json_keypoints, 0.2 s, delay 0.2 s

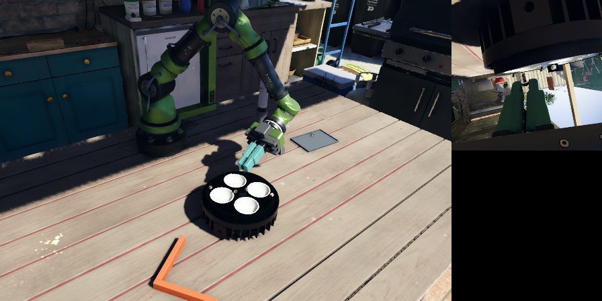R 363 61 107, 24 -88 -40, 97 26 2, 8. Camera 861 -393 590, -66 51 -55, 59 80 4
{"arm": {"points": [334.3, 167.2, 155.4, 349.7, 57.7, 106.7, 376.9, 64.9, 107.2]}}

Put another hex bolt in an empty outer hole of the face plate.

{"arm": {"points": [337.0, 155.9, 177.0, 353.9, 55.3, 113.0, 373.3, 60.4, 113.2]}}
